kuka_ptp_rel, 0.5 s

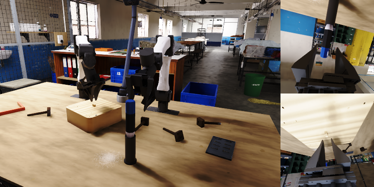R joints 45 20 82 56 79 -25, 344 2 881, 13 39 -91, -95 31 0, 24. L joints -4 -4 115 4 90 0, 514 330 950, 90 6 -43, -7 100 0, 58. Camera 1135 604 1220, -88 -37 -30, -39 92 2

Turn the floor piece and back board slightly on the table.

R: PTP_REL {A1 -0.22, A2 0.30, A3 3.96, A4 -3.98, A5 -0.14, A6 -0.14}
R: GRIP(23.7)
